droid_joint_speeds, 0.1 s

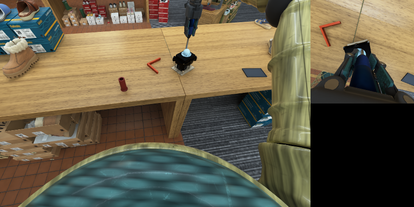R joints 113 15 50 50 -52 -81 12, 996 -170 257, -1 -1 -100, 20 -98 1, 31. Torso joints 577. Base. Camera 124 3 656, 59 3 -81, 6 -100 0

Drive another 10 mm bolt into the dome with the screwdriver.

[0.03, 0.06, -0.02, 0.13, -0.01, 0.06, 0.04, 1.00, 0.000, 0.000, 0.000, 0.00]
